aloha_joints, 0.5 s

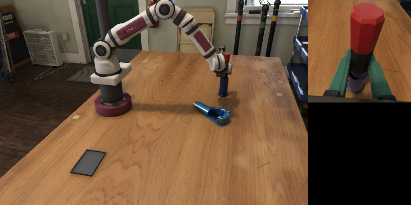R joints -6 54 88 64 68 26, 485 257 114, 14 85 -50, 99 -16 0, 28. Camera 508 -885 581, -29 82 -49, 95 30 -5
[-0.105, 0.947, 1.541, 1.109, 1.182, 0.449, 0.35]

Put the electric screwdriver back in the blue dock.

[-0.107, 0.949, 1.539, 1.110, 1.180, 0.449, 0.49]
